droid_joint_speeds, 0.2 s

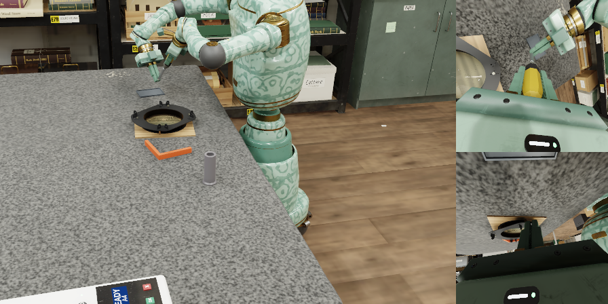R joints 85 44 -92 91 139 -76 125, 476 -124 104, -24 58 -78, -93 -37 1, 2. L joints 93 32 -85 123 89 -68 84, 437 -24 226, 24 -58 -78, -53 -75 40, 29. Torso joints 280. Base. Camera 816 2150 975, -25 -84 -47, -96 27 4

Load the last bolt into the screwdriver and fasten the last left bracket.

[0.00, 0.00, 0.00, 0.00, 0.00, 0.00, 0.00, 1.00, -0.01, 0.01, -0.02, 0.05, -0.08, 0.00, -0.66, 0.83, 0.000, 0.000, 0.000, 0.00]
